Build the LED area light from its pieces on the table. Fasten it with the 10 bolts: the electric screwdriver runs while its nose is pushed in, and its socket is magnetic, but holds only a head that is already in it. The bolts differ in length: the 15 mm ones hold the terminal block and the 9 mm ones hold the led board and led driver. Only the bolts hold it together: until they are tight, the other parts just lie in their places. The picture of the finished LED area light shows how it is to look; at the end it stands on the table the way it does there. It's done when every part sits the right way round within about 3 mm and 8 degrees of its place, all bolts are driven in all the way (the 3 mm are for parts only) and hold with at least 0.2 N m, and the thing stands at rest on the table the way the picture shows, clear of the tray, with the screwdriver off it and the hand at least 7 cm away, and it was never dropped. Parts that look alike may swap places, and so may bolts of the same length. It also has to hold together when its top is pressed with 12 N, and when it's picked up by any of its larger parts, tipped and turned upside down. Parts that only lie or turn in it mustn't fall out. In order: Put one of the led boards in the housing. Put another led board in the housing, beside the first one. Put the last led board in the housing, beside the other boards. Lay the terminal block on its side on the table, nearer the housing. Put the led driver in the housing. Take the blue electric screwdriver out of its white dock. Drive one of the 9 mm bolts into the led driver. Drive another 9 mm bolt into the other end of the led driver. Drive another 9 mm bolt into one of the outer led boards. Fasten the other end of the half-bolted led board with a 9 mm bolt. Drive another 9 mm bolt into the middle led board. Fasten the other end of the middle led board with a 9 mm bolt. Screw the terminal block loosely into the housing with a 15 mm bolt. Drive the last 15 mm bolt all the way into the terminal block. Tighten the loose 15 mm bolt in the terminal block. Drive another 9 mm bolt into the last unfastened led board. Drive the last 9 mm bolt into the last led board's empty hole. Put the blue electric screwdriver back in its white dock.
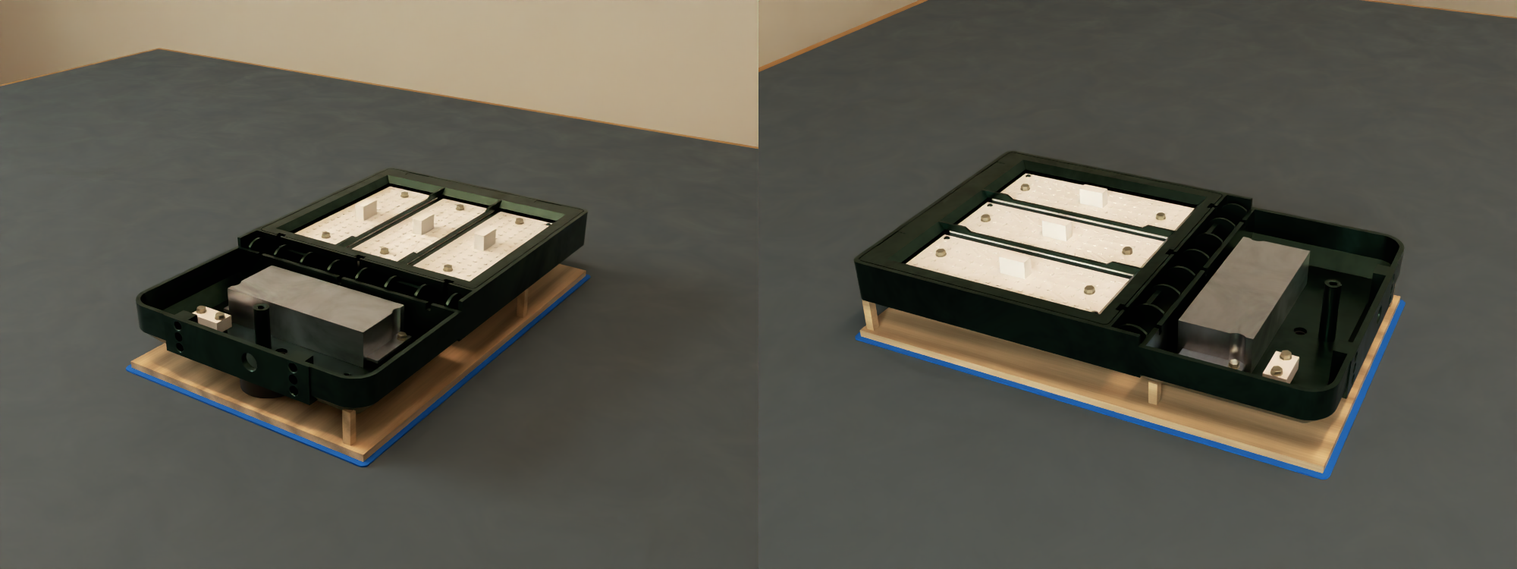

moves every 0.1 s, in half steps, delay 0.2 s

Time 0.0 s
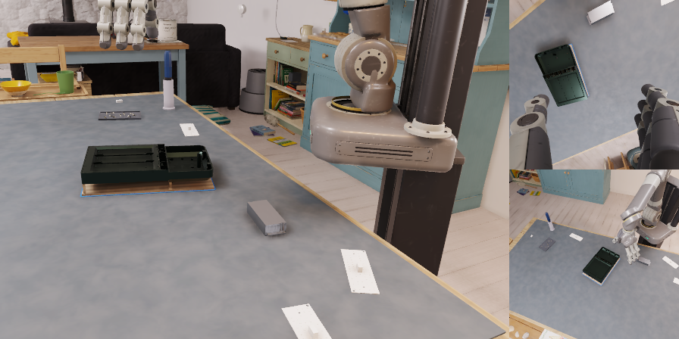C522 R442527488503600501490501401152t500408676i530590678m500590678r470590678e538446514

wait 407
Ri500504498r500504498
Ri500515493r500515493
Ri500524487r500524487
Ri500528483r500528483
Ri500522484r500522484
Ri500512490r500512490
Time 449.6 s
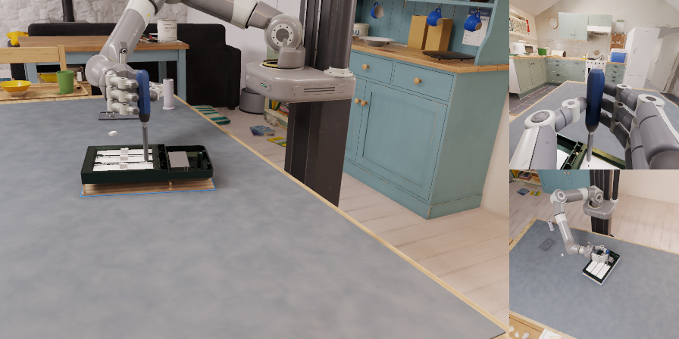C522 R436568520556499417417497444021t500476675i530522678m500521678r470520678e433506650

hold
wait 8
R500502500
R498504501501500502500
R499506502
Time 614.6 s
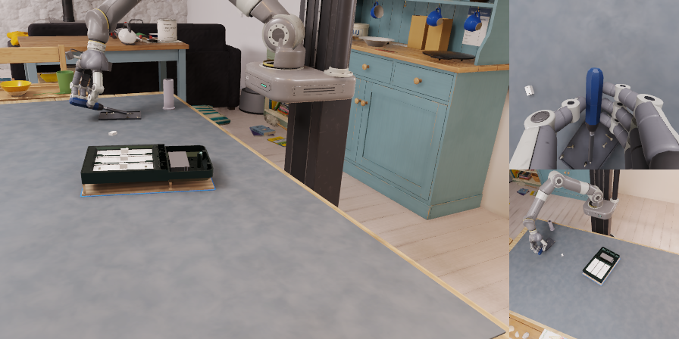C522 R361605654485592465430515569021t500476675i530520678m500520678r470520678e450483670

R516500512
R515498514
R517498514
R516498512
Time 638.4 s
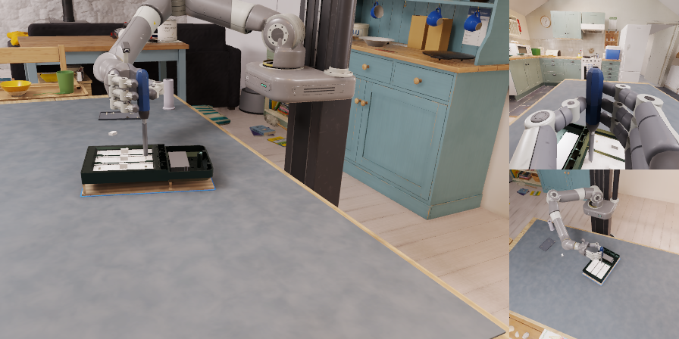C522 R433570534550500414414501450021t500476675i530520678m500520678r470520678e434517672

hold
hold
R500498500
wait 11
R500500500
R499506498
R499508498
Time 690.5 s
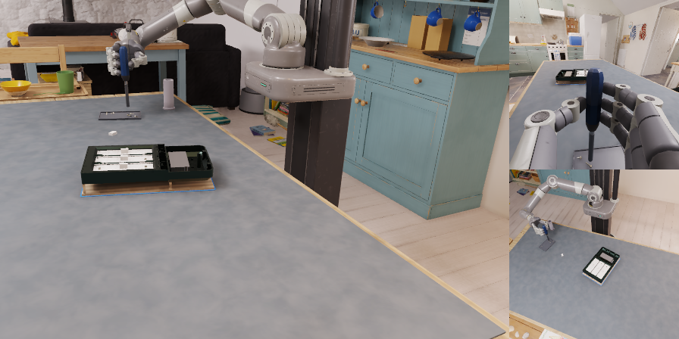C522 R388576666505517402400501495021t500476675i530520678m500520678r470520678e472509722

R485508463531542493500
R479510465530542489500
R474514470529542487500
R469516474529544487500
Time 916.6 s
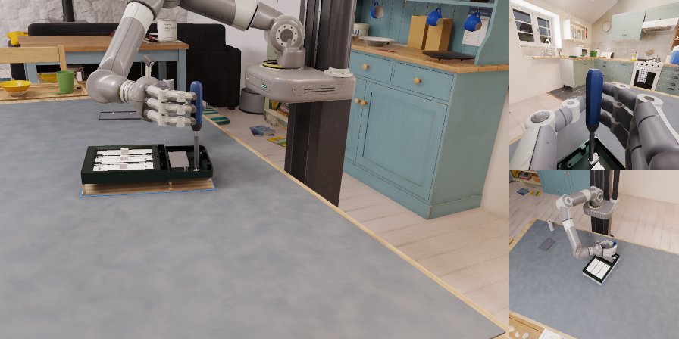C522 R464575528589500454454500411021t500476676i530520678m500520678r470520677e434509631

hold
hold
hold
hold
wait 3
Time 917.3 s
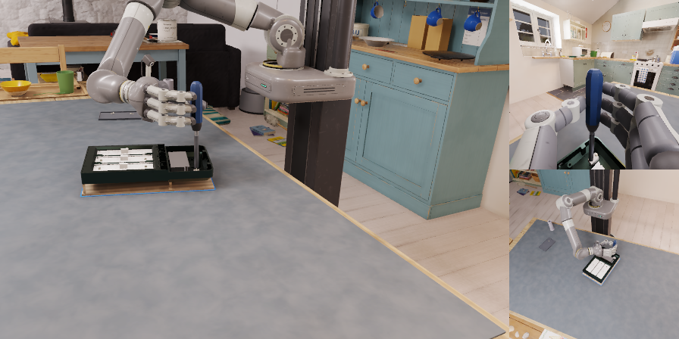C522 R464575528589500454454500411021t500476676i530520678m500520678r470520677e434509631

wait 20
Ri500490496
hold
hold
Ri500490497
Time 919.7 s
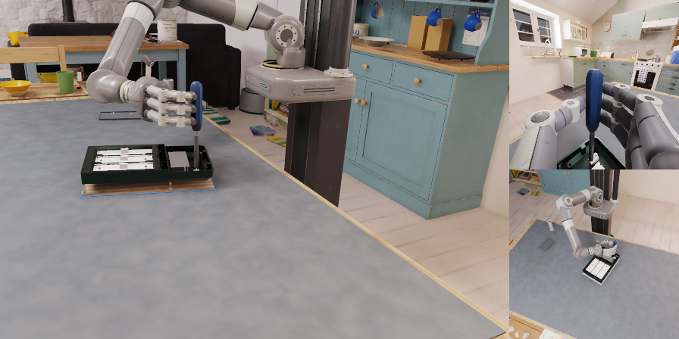C522 R464575528589500454454500411021t500476676i530520678m500520678r470520677e434509631

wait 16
R500502500
R498506501
R498508501
hold
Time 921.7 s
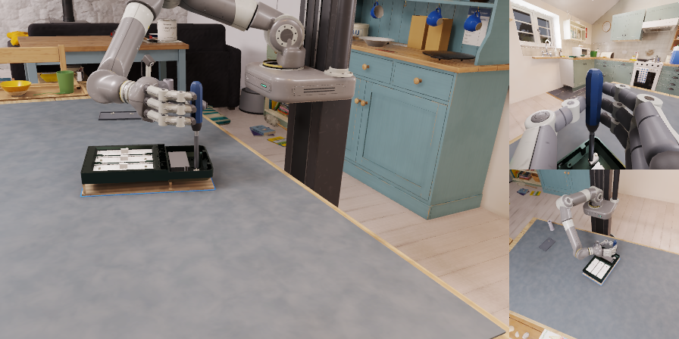C522 R464575528589500454454500411021t500476676i530520678m500520678r470520677e434509631

R501506502
R499508502
hold
R500508500
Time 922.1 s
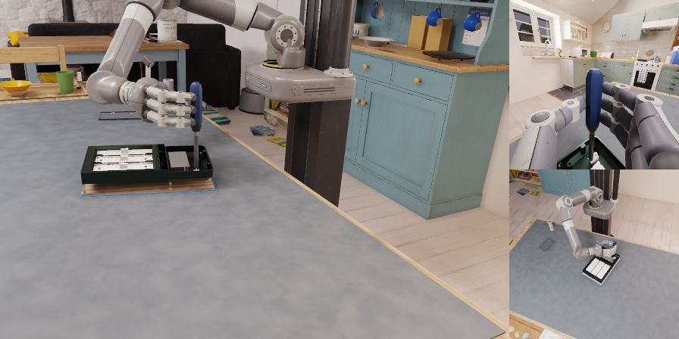C522 R464576528589500454454500411021t500476676i530520678m500520678r470520677e434510631

R500510500
hold
R501508502
R501508502
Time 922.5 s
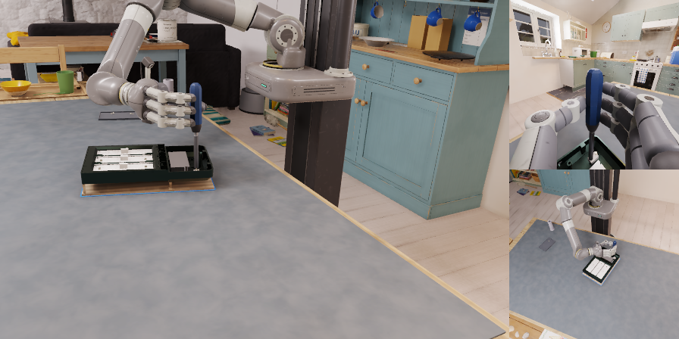C522 R464576528589500454454500411021t500476676i530520678m500520678r470520677e434510631

hold
R500510500
hold
R501510502
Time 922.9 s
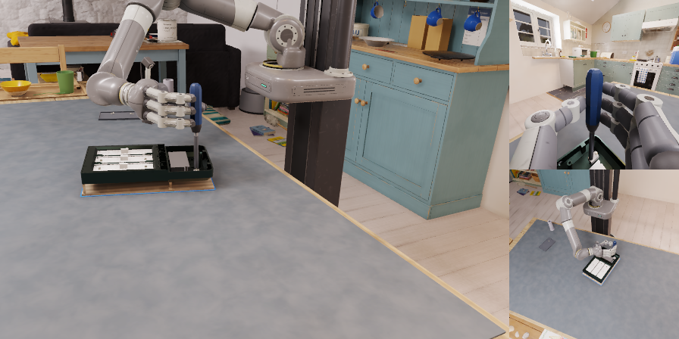C522 R464576528589499454454500411021t500476676i530520678m500520678r470520677e434510631

hold
hold
R500510500
hold
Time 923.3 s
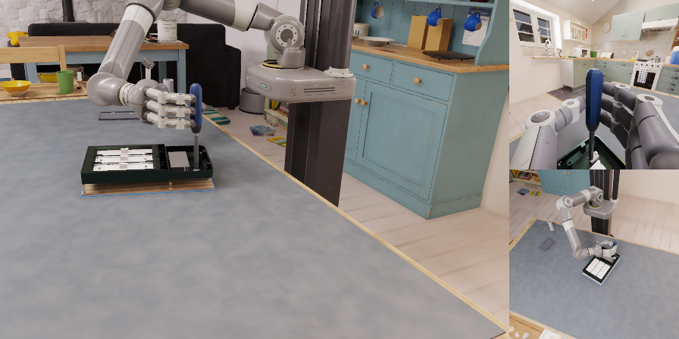C522 R464576528589499454454500411021t500476676i530520678m500520678r470520677e433510631

hold
R501510502
hold
R498510501
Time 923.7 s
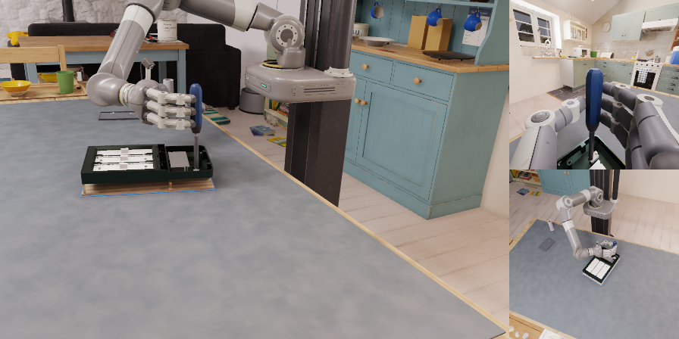C522 R464577528589499454454500411021t500476676i530520678m500520678r470520677e433510631

R498510501
hold
R501510502
hold
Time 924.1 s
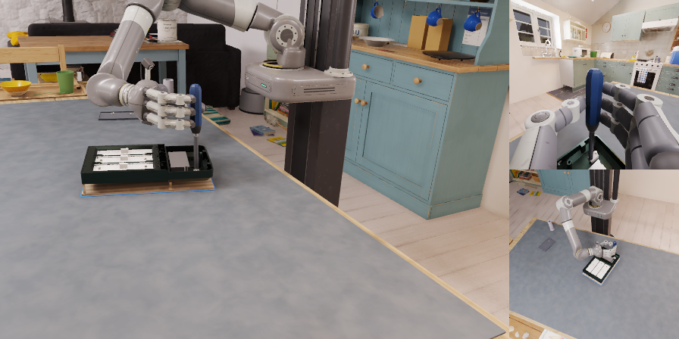C522 R464577528589499454454500411021t500476676i530520678m500520678r470520677e433511630

hold
R500510500
hold
R501510502
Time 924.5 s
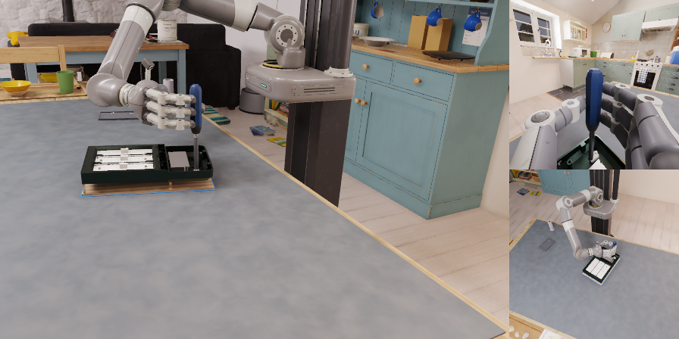C522 R464577528589499454454500411021t500476676i530520678m500520678r470520677e433511630

hold
hold
R500510500
hold
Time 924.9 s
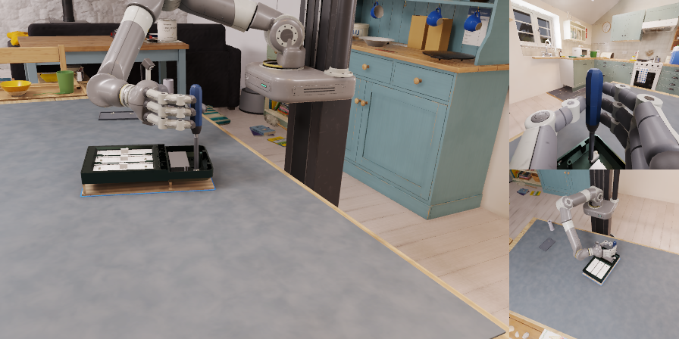C522 R464577528589499454454500411021t500476676i530520678m500520678r470520677e433511631

hold
R499510502
hold
hold
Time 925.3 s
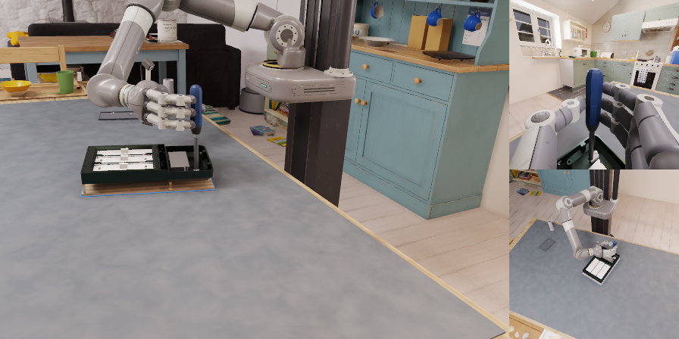C522 R464577528589499454454500411021t500476676i530520678m500520678r470520677e433511630

R500510500
hold
R501510502502500501500
hold
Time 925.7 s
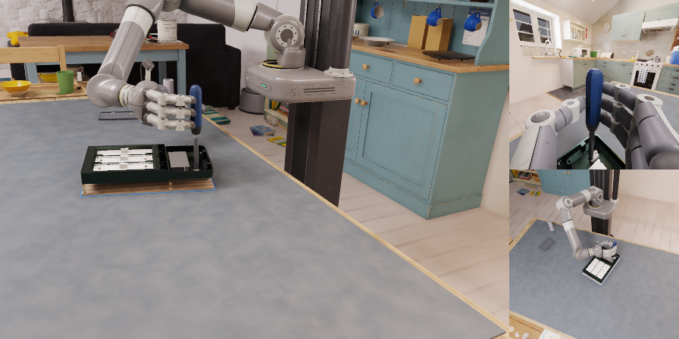C522 R464577528589499454454500411021t500476676i530520678m500520678r470520677e433511630

hold
R500510500r500489496
hold
hold
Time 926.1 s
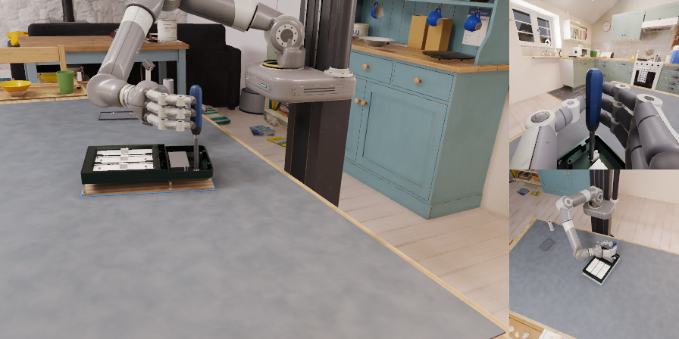C522 R464578528589500454454501411021t500476676i530520678m500520678r470521678e433511630

Ri500489496m500486495e483544539
Ri500487495m500484494r500486495
Rr500488496
Ri500489496m500486495
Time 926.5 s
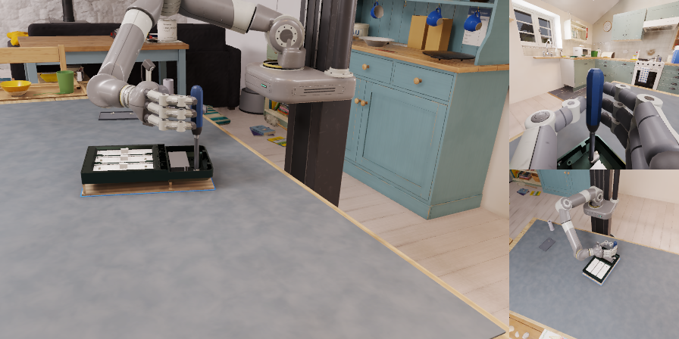C522 R464578528589500454454501411021t500476675i530520678m500520678r470521678e431516635

hold
R499510502
hold
hold
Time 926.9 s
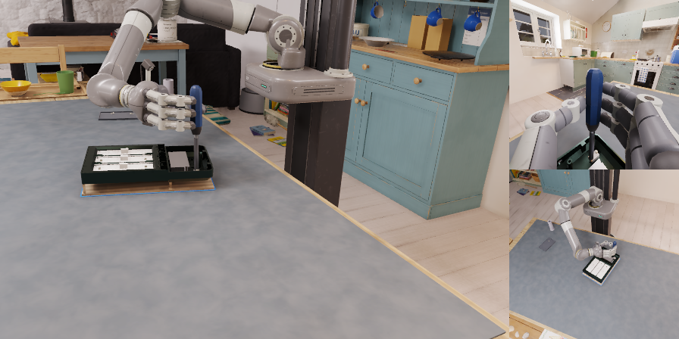C522 R464578528589500454454501411021t500476676i530520678m500520678r470521678e431516635

R499512502
hold
hold
hold
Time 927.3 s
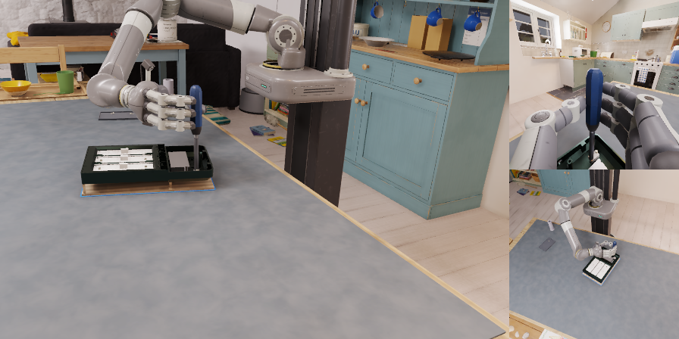C522 R464578528589500454454501411021t500476676i530520678m500520678r470521678e431516635

hold
hold
hold
hold
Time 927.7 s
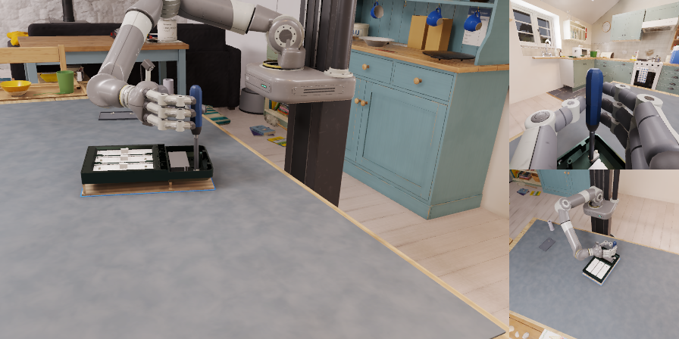C522 R464578528589499454454501411021t500476676i530520678m500520678r470521678e431516635

hold
hold
hold
hold
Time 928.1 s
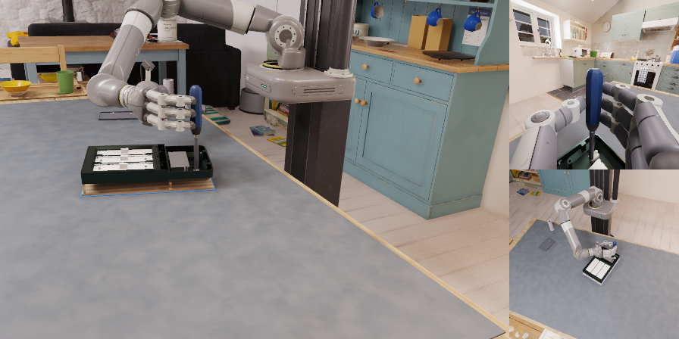C522 R464578528589499454454501411021t500476676i530520678m500520678r470521678e431516635

hold
hold
hold
hold
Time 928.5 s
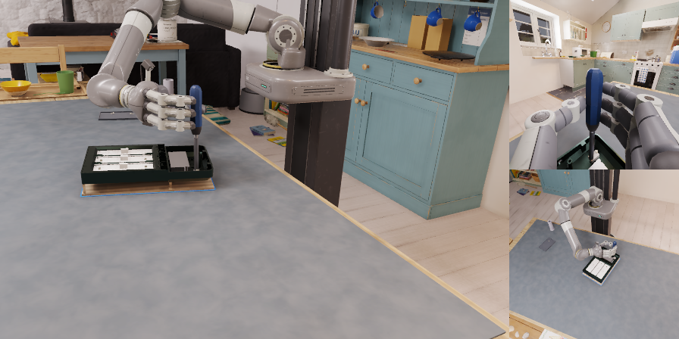C522 R464578528589499454454501411021t500476676i530520678m500520678r470521678e431516635

hold
hold
hold
hold
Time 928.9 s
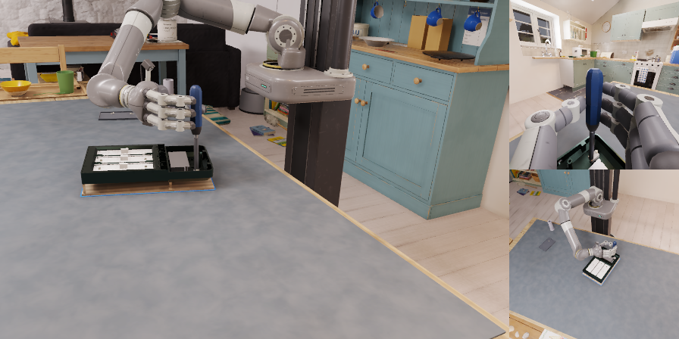C522 R464578528589499454454501411021t500476676i530520678m500520678r470521678e431516635

hold
hold
hold
hold
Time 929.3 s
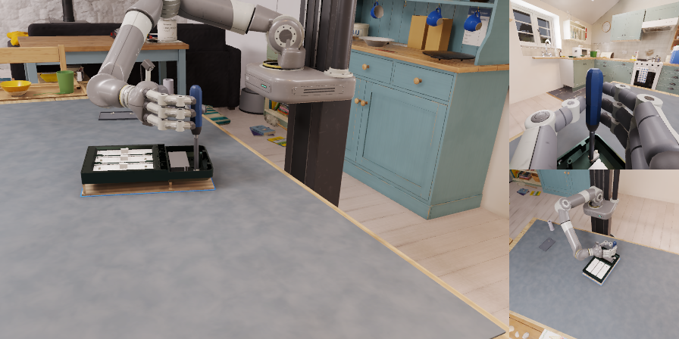C522 R464578528589499454454501411021t500476676i530520678m500520678r470521678e431516635

hold
hold
hold
hold
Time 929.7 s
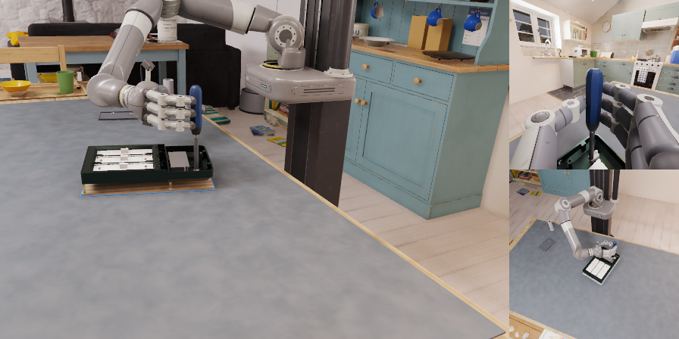C522 R464578528589499454454501411021t500476676i530520678m500520678r470521678e431516635

hold
hold
hold
hold
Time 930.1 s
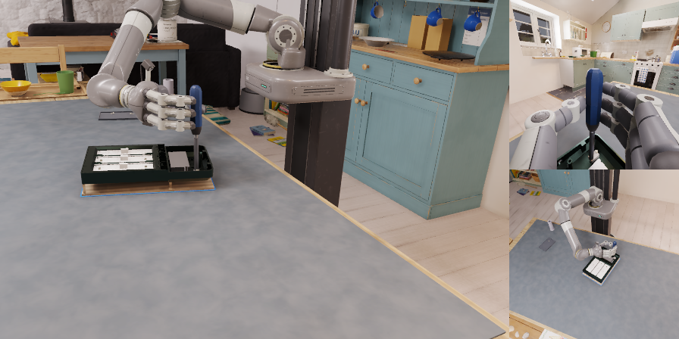C522 R464578528589499454454501411021t500476676i530520678m500520678r470521678e431516635

hold
hold
hold
hold
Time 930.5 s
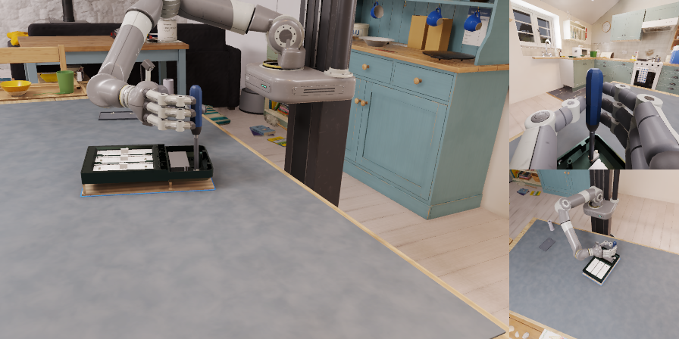C522 R464578528589499454454501411021t500476676i530520678m500520678r470521678e431516635

hold
hold
hold
hold
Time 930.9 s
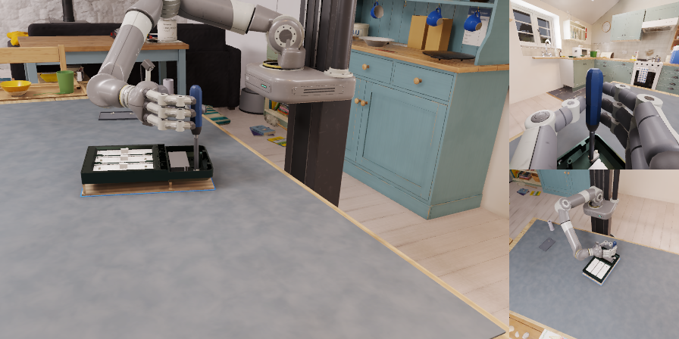C522 R464578528589499454454501411021t500476676i530520678m500520678r470521678e431516635

hold
hold
Ri500490497
hold
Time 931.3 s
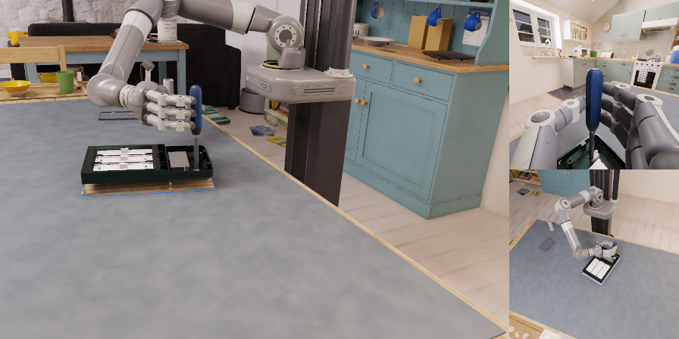C522 R464578528589499454454501411021t500476676i530520678m500520678r470521678e431516635

hold
hold
hold
hold
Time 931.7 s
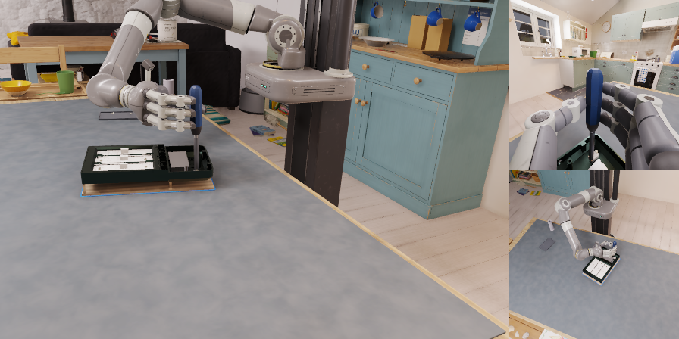C522 R464578528589499454454501411021t500476676i530520678m500520678r470521678e431516635

hold
hold
hold
hold
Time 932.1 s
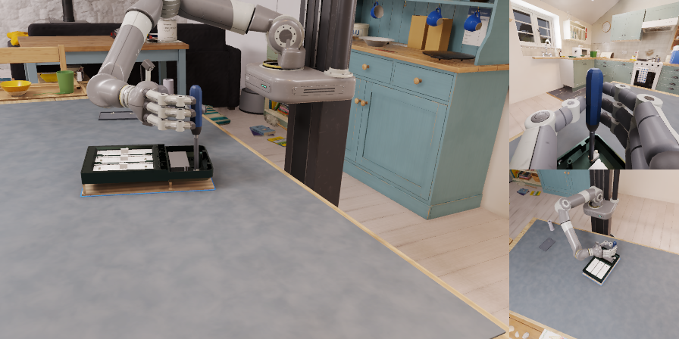C522 R464578528589499454454501411021t500476676i530520678m500520678r470521678e431516635

hold
hold
R500508500
R500498500
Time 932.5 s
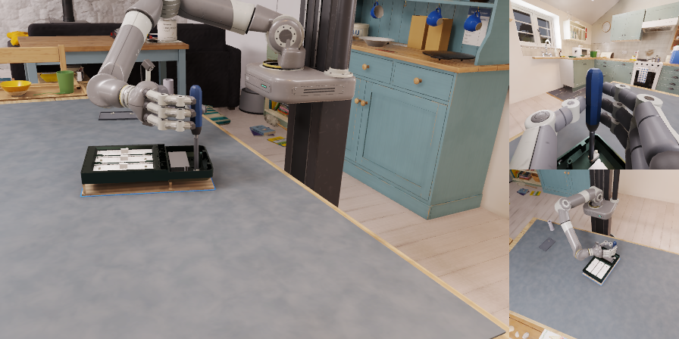C522 R464578528589499454454501411021t500476676i530520678m500520678r470521678e431516635

R500488500
R502482501
R503478497
R504480486t500519493
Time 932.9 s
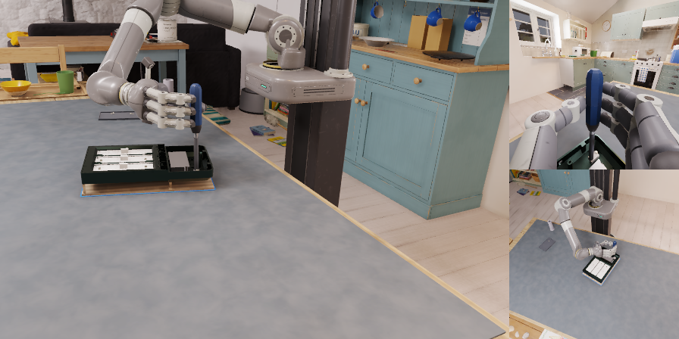C522 R464576528589500454454501411021t500476676i530520678m500520678r470521678e432514636

R504494478
R502506480
R503508489
hold
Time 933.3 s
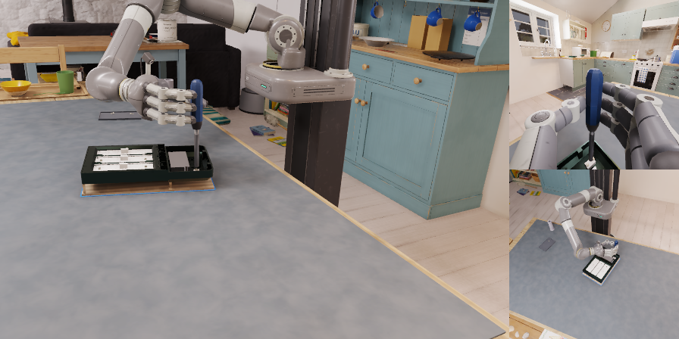C522 R465574524589500454454501411021t500476676i530520678m500520678r470521678e432514633

Ri500490496
hold
hold
hold
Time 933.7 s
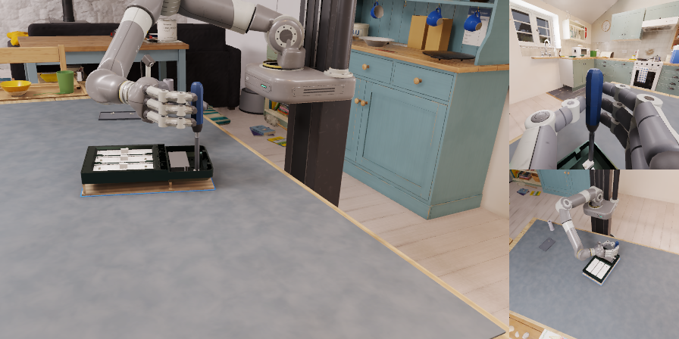C522 R465574524589500454454501411021t500476676i530520678m500520678r470521678e432514633

hold
hold
Ri500490497
Rm500486495
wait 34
R500500500
R501504498
hold
hold
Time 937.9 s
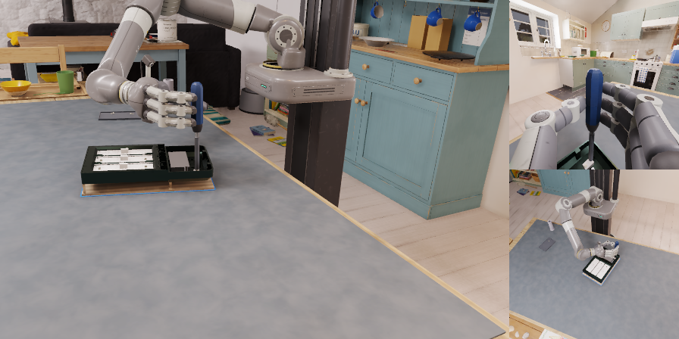C522 R465575523589500454454501411021t500476676i530520678m500520678r470520677e432515633

hold
hold
hold
hold
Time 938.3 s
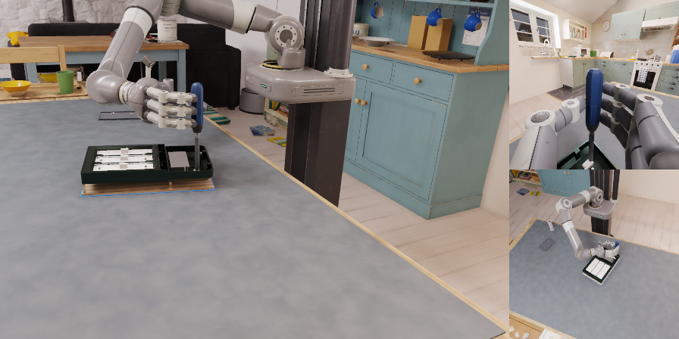C522 R465575523589500454454501411021t500476676i530520678m500520678r470520677e432515632

hold
hold
hold
hold
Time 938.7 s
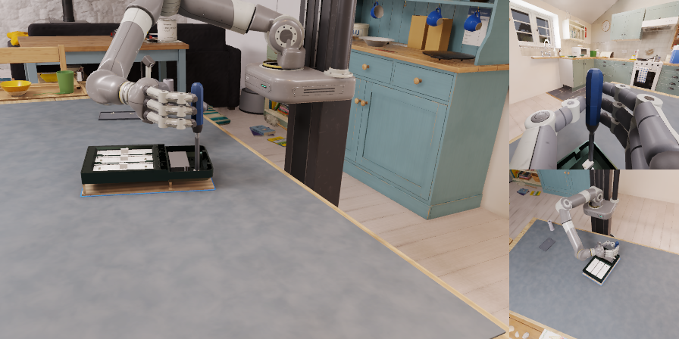C522 R465575523589500454454501411021t500476676i530520678m500520678r470520677e432515633

hold
hold
hold
hold
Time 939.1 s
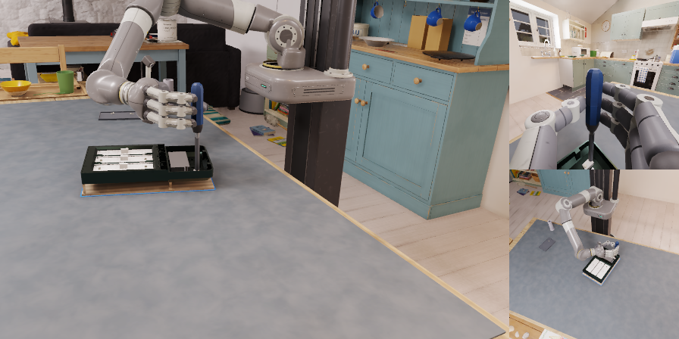C522 R465575523589500454454501411021t500476676i530520678m500520678r470520677e432515633

hold
hold
hold
hold
